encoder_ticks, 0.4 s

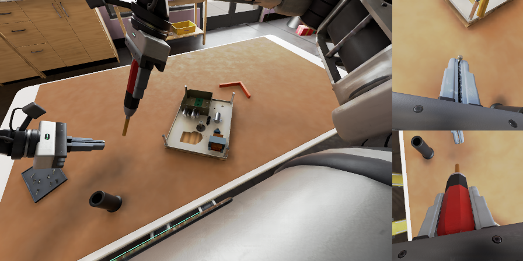R joints 103 36 -90 103 -62 68 -30, 411 -16 1049, -6 51 -86, 100 9 -1, 31. L joints 62 64 -75 110 -67 52 -56, 411 144 900, 6 -73 -68, -100 -8 0, 2. Torso joints 388. Base. Head -25 54. Camera 106 -31 1252, 53 -25 -81, -42 -91 0
3224,2457,1021,3224,1337,2819,1709,31,2748,2781,1198,3296,1284,2637,1412,2,388,0,0,2048,1763,2663

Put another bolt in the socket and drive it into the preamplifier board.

3188,2399,1023,3197,1316,2756,1724,0,2748,2781,1198,3297,1284,2637,1412,0,388,0,0,2048,1764,2663
